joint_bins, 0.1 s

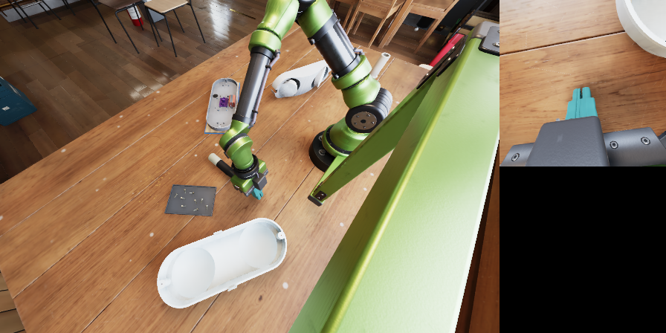R joints -7 50 65 121 -53 58 -103, 113 303 25, -32 -1 -95, -1 100 0, 2. Camera 21 451 527, 30 -36 -88, -77 -64 0

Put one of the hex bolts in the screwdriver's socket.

130 128 129 129 129 128 126 0
